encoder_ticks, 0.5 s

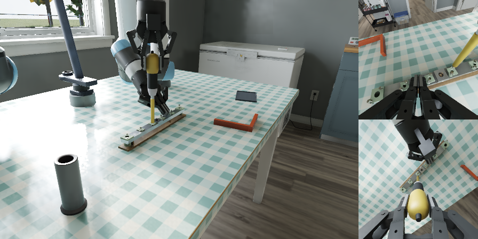R joints 31 2 106 108 91 -104, 412 -53 228, 1 -1 -100, 71 71 0, 36. L joints 48 31 139 214 120 -160, 385 37 55, 77 -11 -63, -23 -97 -11, 2. Camera 843 -585 342, -49 78 -39, 84 54 3
2405,2074,3250,3280,3082,870,36,2596,2406,3631,4481,3414,223,2

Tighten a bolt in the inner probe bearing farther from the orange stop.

2404,2075,3256,3289,3078,869,24,2594,2415,3628,4482,3413,222,6
